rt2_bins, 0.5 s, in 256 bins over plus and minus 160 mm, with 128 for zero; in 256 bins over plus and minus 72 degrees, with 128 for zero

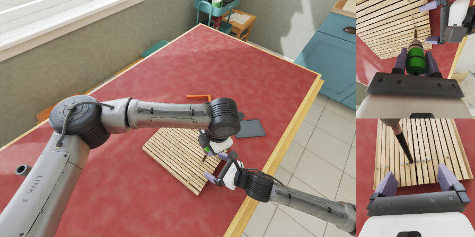R 404 -150 48, 54 66 -53, 78 -63 0, 94. L 427 -108 198, 0 0 -100, -91 -42 0, 38. Base. Head 0 58. Camera 230 0 681, 54 0 -84, 0 -100 0

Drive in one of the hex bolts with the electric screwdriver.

0 128 128 128 128 128 128 0 127 128 128 128 128 138 180 128 128 128 128 128
